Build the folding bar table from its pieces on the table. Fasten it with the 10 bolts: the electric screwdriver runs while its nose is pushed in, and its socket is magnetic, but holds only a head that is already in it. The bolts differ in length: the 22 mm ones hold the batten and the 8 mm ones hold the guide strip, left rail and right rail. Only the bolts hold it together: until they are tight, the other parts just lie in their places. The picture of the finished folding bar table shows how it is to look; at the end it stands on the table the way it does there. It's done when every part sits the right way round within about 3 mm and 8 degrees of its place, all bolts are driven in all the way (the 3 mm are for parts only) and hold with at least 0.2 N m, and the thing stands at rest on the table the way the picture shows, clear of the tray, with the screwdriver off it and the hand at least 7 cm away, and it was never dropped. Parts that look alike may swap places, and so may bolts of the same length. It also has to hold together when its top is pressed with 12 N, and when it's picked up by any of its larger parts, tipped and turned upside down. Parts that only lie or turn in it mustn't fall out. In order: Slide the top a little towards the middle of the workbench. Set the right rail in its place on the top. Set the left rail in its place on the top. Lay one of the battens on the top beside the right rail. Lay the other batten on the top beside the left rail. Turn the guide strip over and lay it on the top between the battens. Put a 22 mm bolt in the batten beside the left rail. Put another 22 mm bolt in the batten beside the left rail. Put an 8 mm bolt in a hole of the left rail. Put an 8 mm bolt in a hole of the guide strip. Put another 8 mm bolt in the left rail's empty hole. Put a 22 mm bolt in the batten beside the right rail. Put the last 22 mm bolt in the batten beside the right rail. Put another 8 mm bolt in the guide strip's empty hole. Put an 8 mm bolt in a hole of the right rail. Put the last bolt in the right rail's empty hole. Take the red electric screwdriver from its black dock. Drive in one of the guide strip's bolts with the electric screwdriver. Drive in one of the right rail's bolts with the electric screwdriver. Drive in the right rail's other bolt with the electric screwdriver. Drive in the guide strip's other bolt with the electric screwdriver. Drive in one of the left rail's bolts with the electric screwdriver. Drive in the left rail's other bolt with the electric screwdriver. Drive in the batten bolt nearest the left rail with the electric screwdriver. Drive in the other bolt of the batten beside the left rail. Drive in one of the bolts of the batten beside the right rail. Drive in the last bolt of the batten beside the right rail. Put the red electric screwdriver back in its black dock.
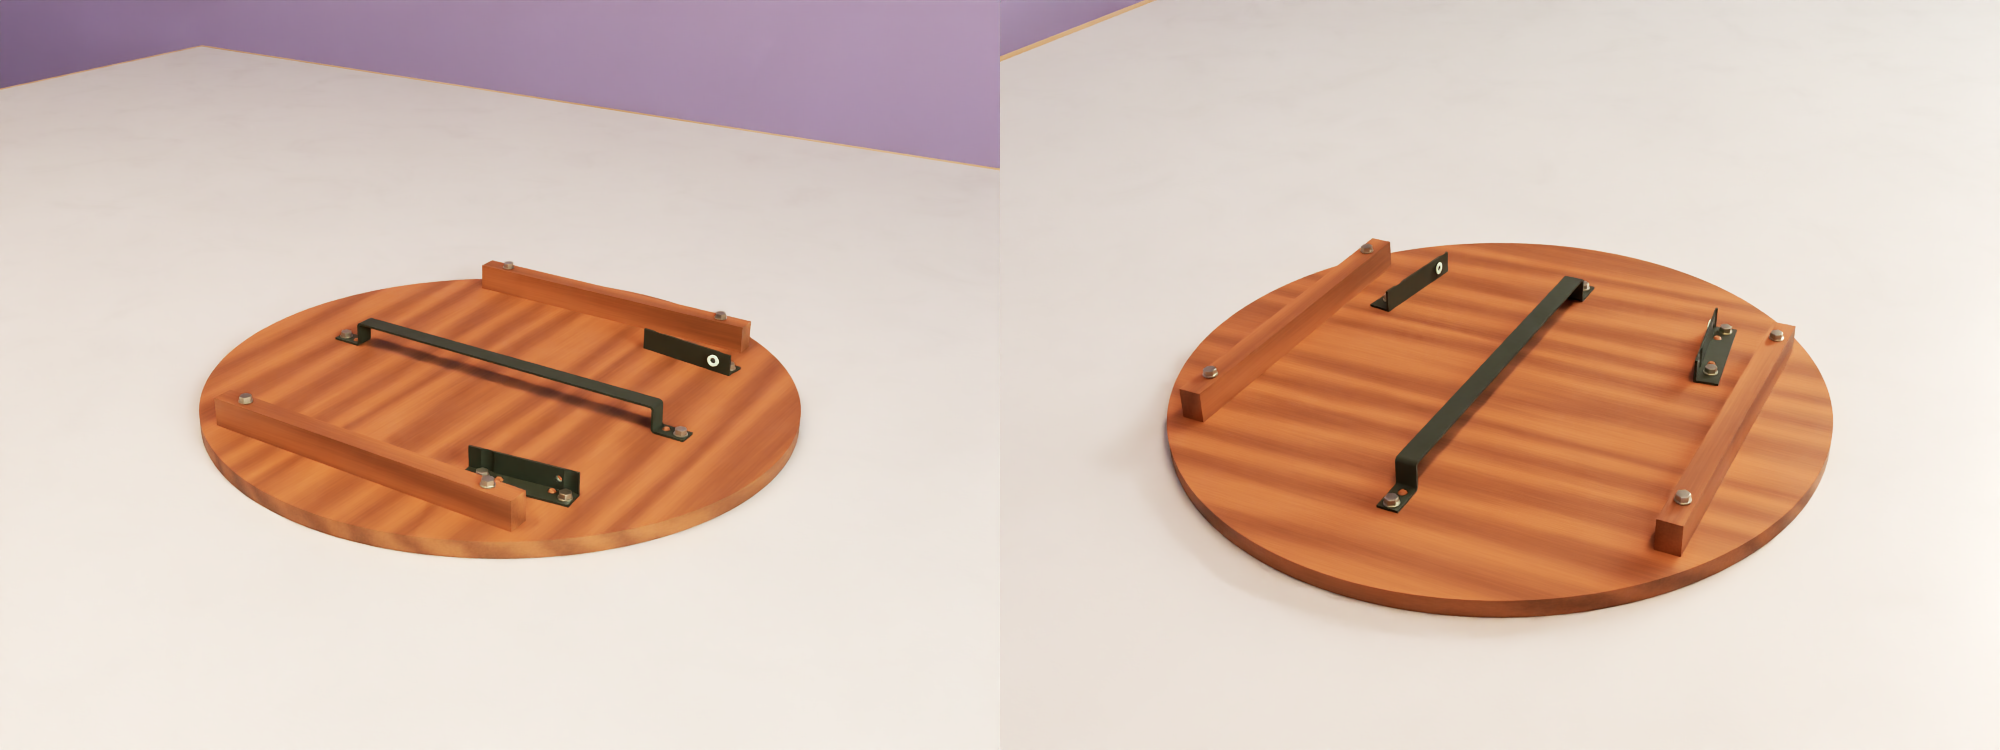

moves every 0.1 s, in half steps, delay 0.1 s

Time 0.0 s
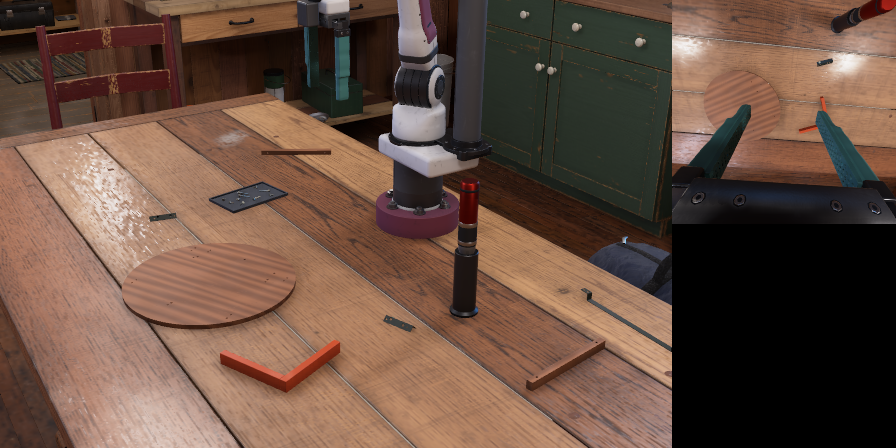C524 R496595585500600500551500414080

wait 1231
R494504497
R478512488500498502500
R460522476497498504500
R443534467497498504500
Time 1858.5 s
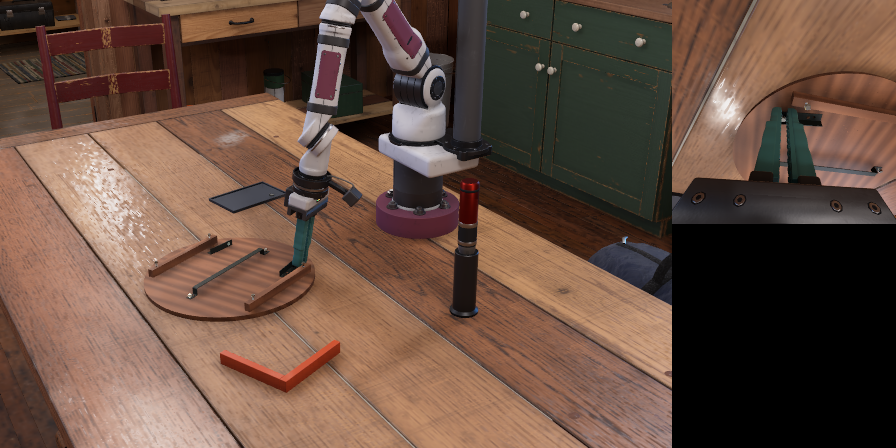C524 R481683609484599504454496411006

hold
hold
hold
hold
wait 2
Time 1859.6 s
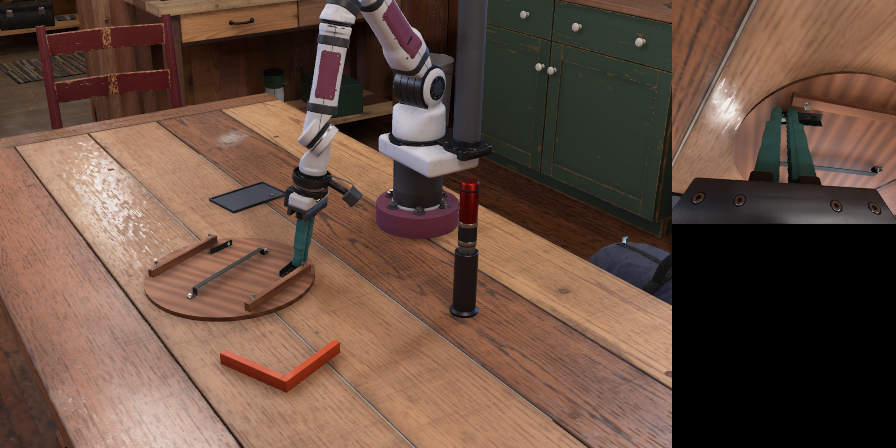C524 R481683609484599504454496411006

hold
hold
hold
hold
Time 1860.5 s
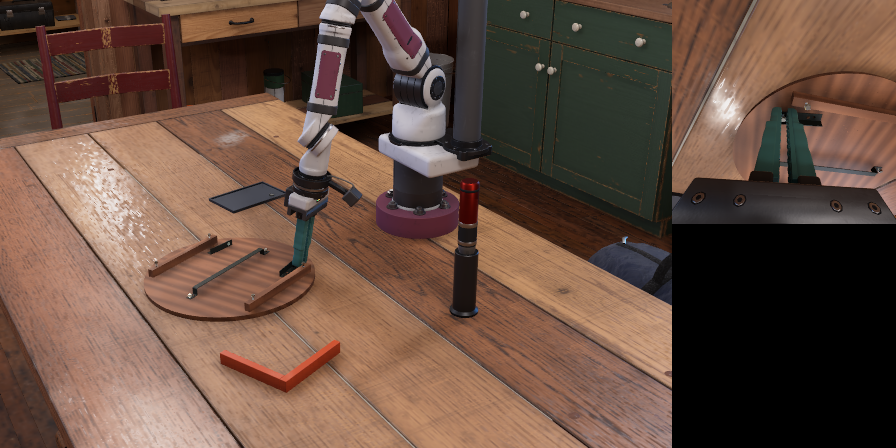C524 R481683609484599504454496411006

hold
hold
hold
hold
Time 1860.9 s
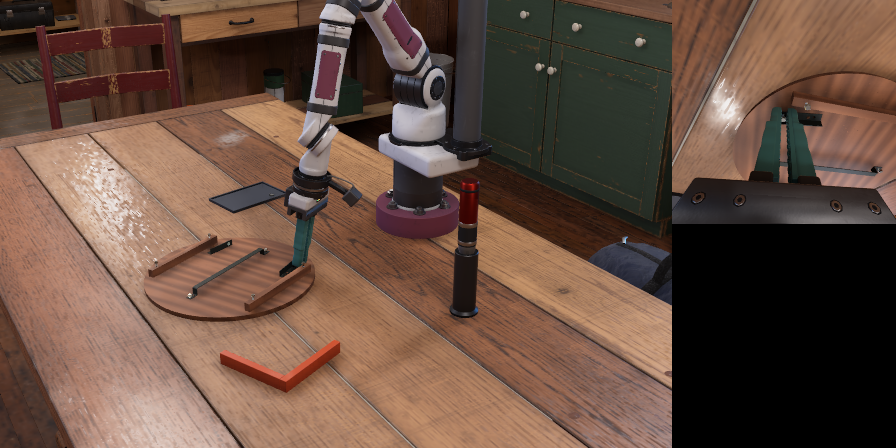C524 R481683609484599504454496411006

hold
hold
hold
hold
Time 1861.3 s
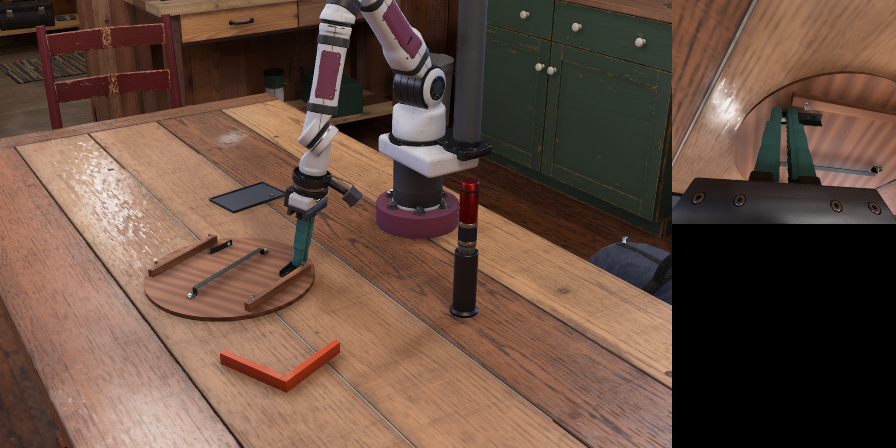C524 R481683609484599504454496411006

hold
hold
hold
hold
hold
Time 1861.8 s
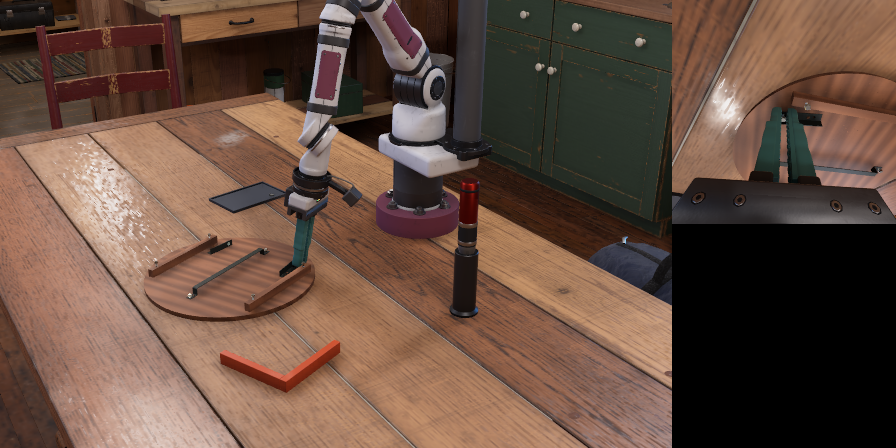C524 R481683609484599504454496411006

hold
hold
hold
hold
hold
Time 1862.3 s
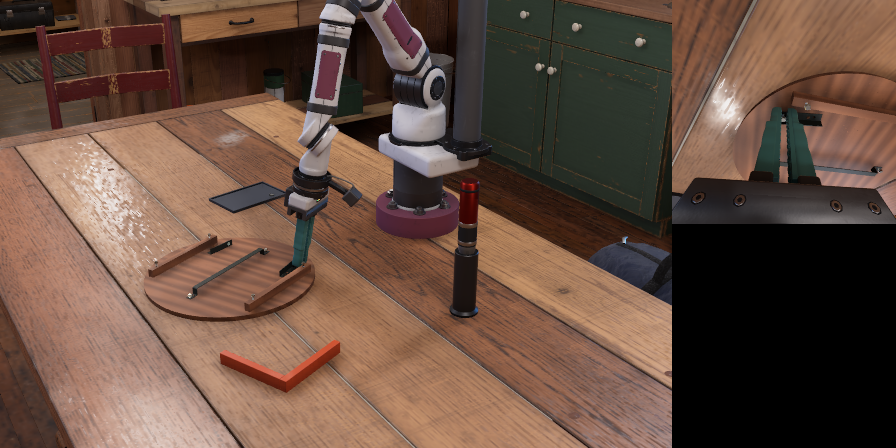C524 R481683609484599504454496411006

hold
hold
hold
hold
hold
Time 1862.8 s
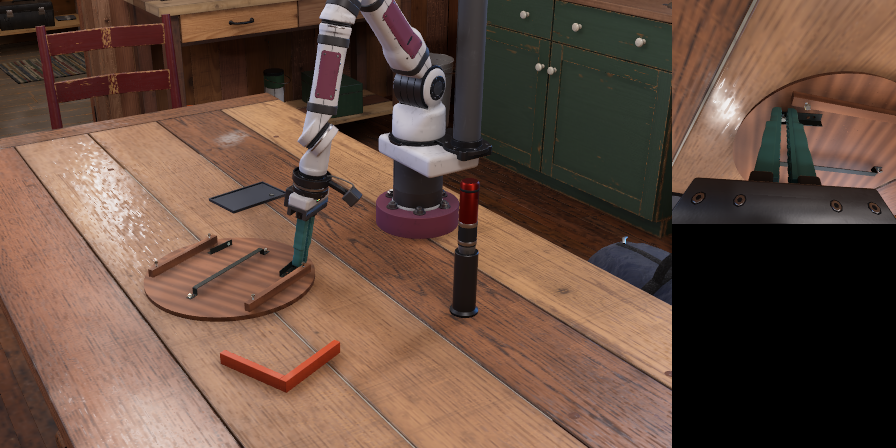C524 R481683609484599504454496411006

hold
hold
hold
hold
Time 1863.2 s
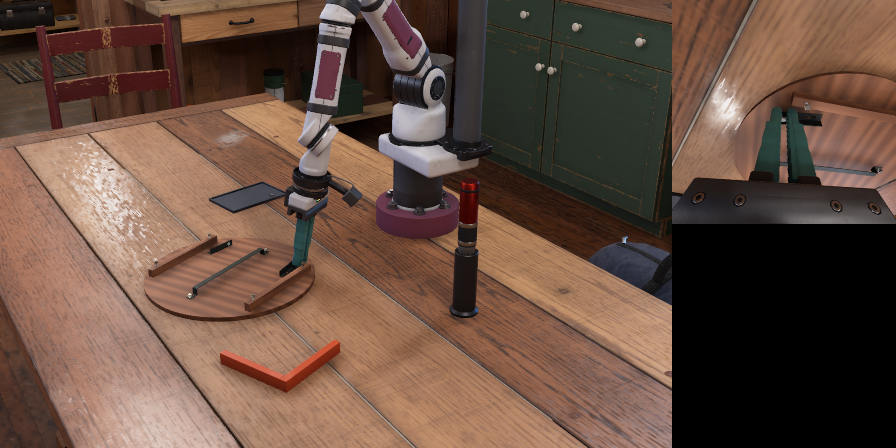C524 R481683609484599504454496411006

hold
hold
hold
hold
hold
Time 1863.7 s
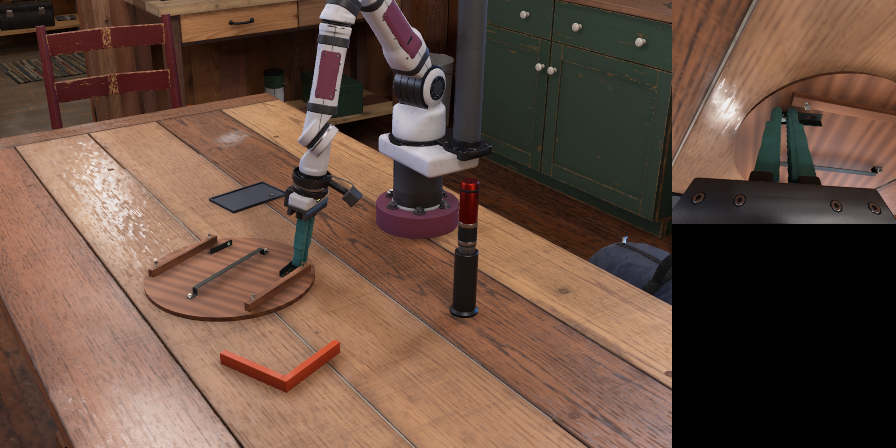C524 R481683609484599504454496411006

hold
hold
hold
hold
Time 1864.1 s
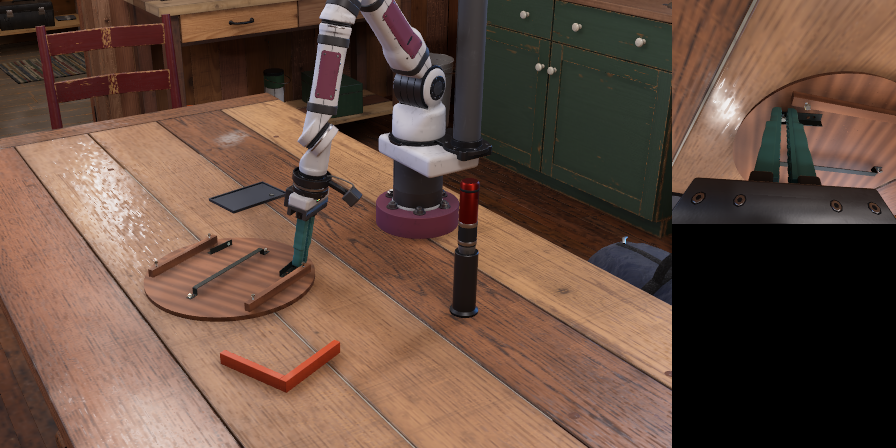C524 R481683609484599504454496411006

hold
hold
hold
hold
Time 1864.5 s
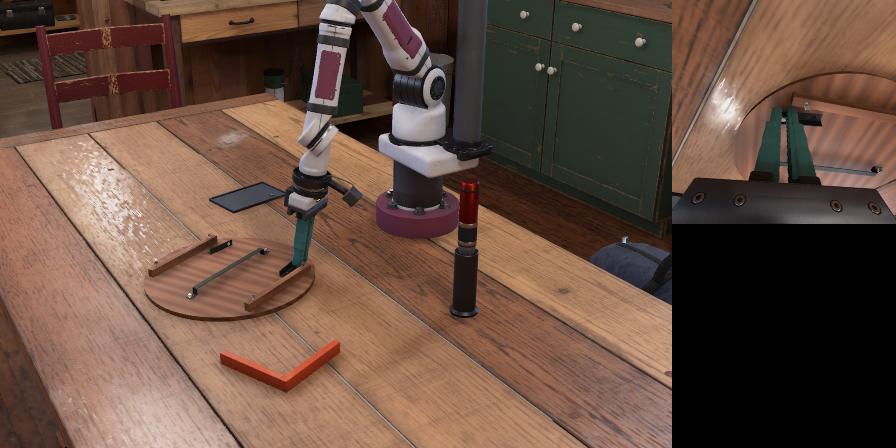C524 R481683609484599504454496411006

hold
hold
hold
hold
hold
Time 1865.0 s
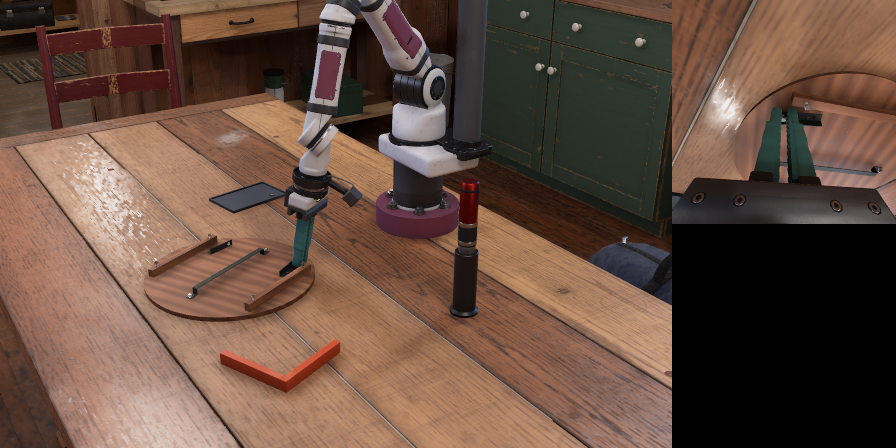C524 R481683609484599504454496411006

hold
hold
hold
hold
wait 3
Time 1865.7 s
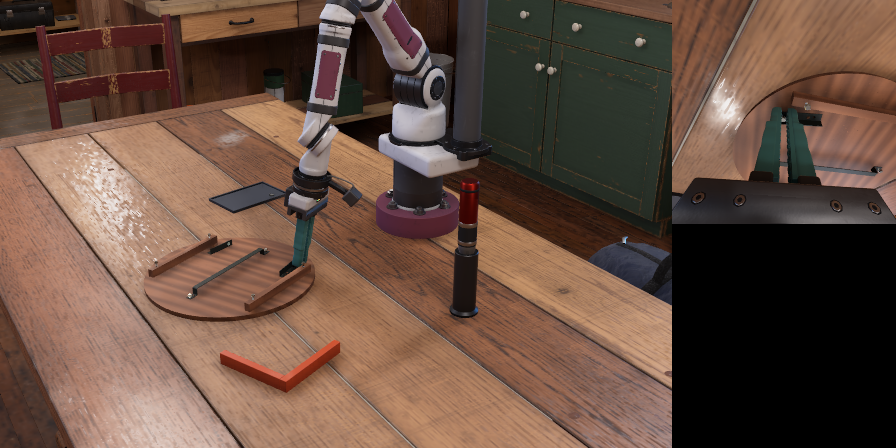C524 R481683609484599504454496411006

hold
hold
hold
hold
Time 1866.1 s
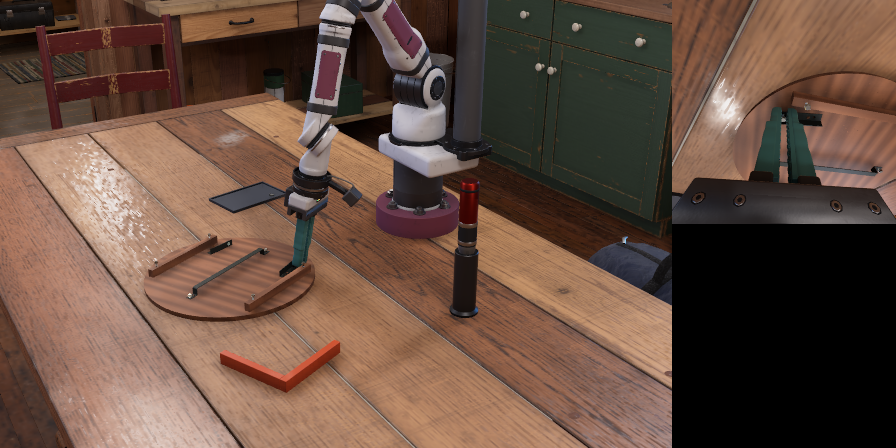C524 R481683609484599504454496411006

hold
hold
hold
hold
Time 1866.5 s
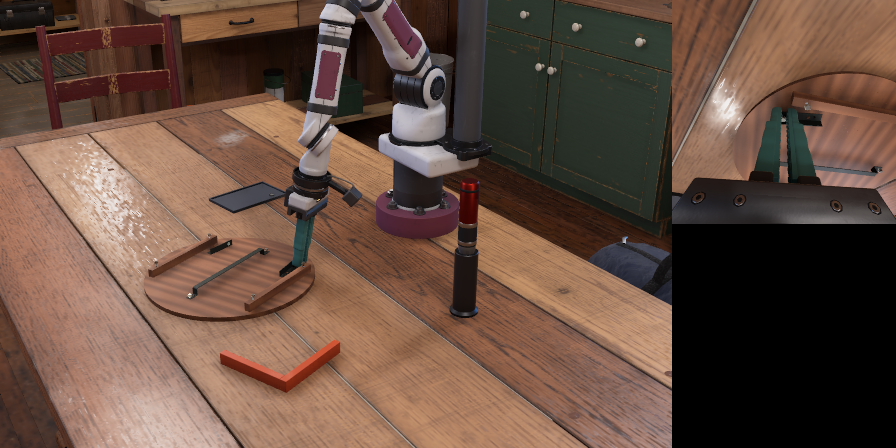C524 R481683609484599504454496411006

hold
hold
hold
hold
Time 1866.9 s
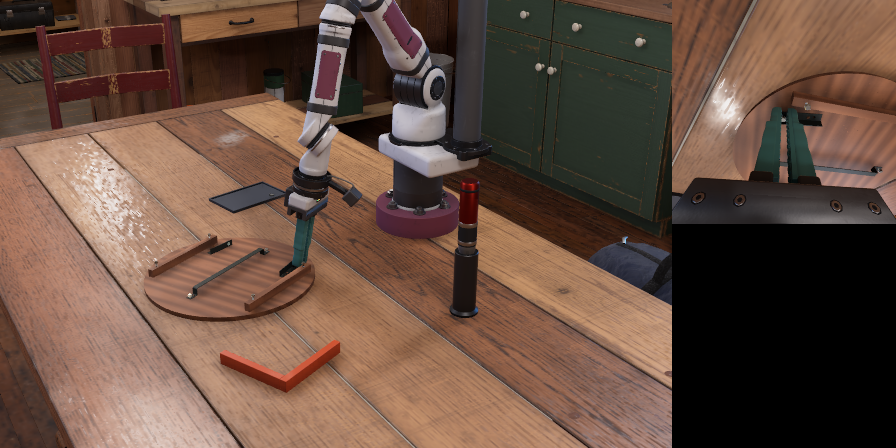C524 R481683609484599504454496411006

hold
hold
hold
hold
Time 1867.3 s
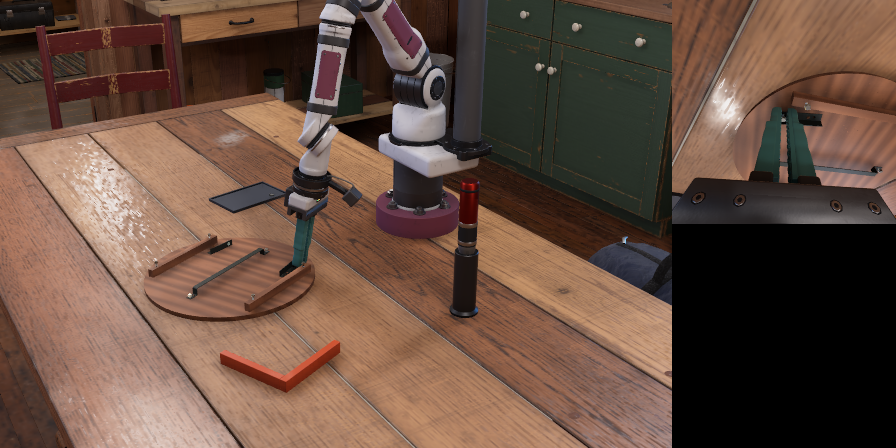C524 R481683609484599504454496411006

hold
hold
hold
hold
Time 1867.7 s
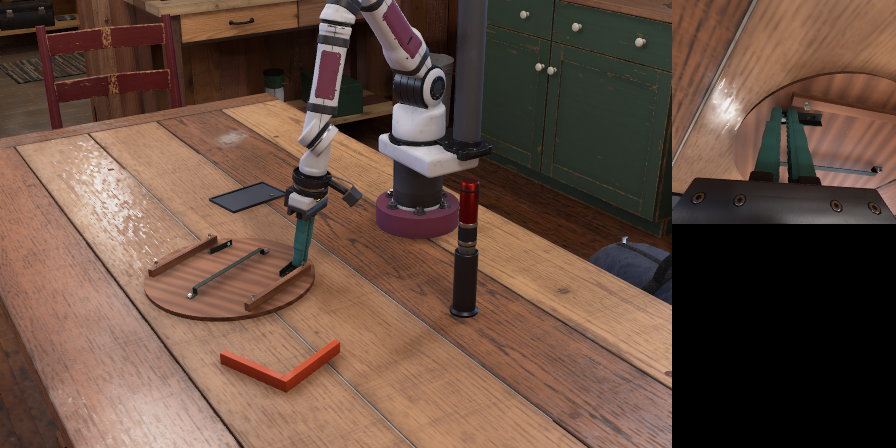C524 R481683609484599504454496411006

hold
hold
hold
hold
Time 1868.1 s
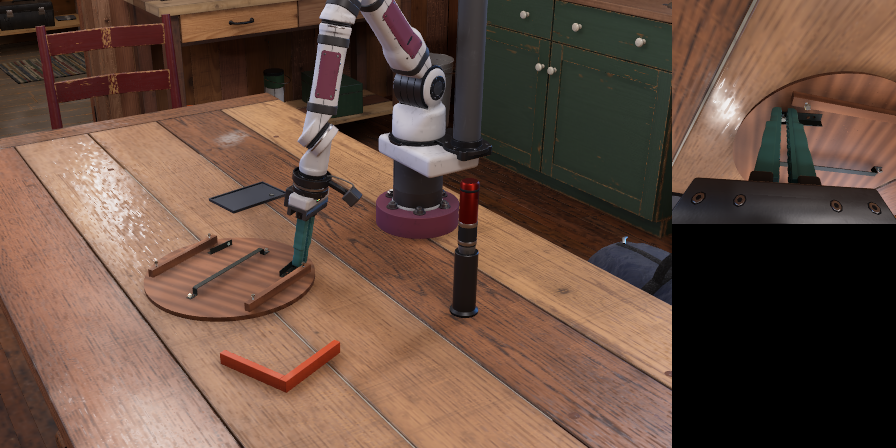C524 R481683609484599504454496411006

hold
hold
hold
hold
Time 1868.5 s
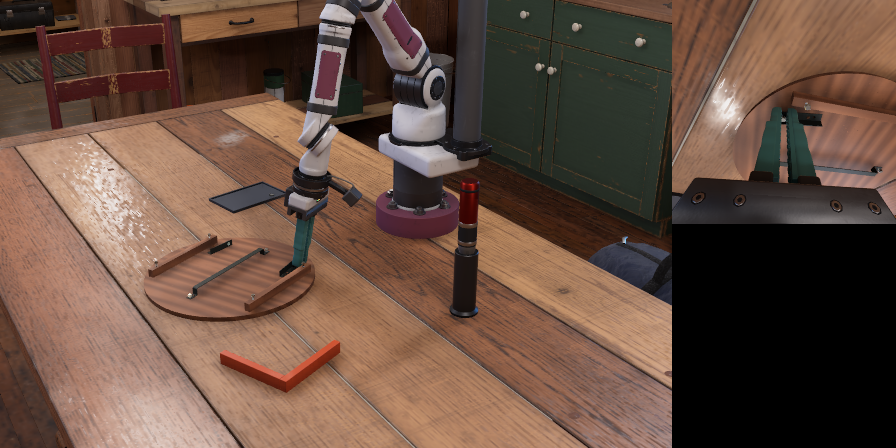C524 R481683609484599504454496411006

R500498500
R500496500
hold
hold
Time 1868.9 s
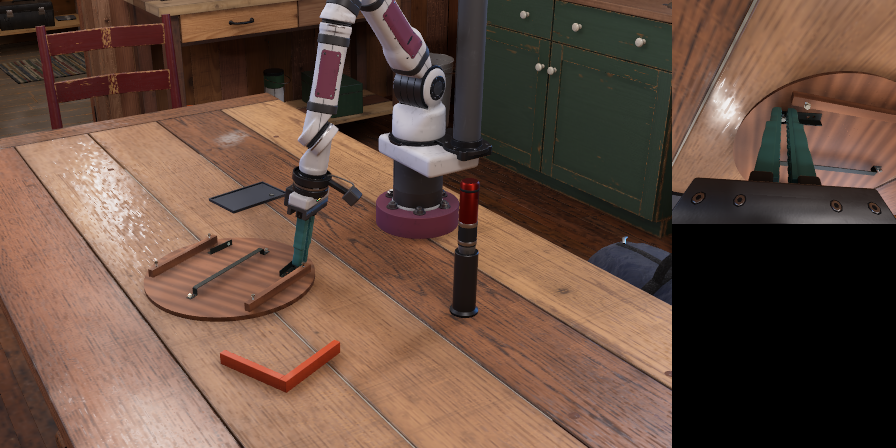C524 R481683609484599504454496411006

hold
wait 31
R498500502502500498500
R498500502507500495500
R500500502507500493500
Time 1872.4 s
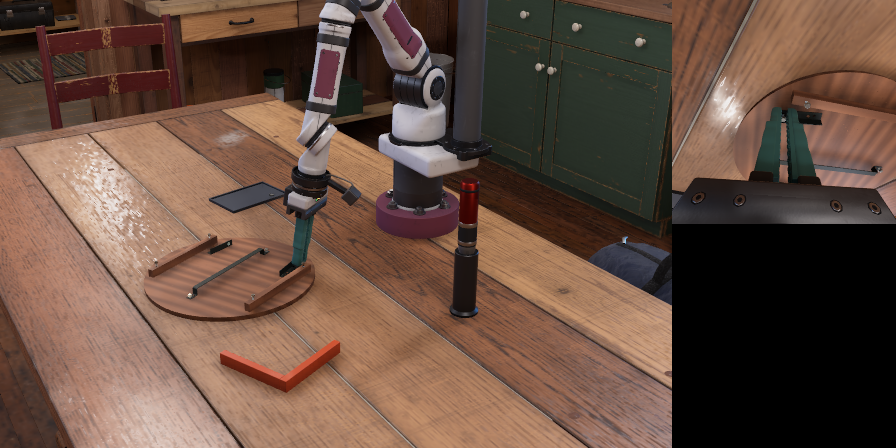C524 R480683609485599506454498411006

hold
hold
hold
hold
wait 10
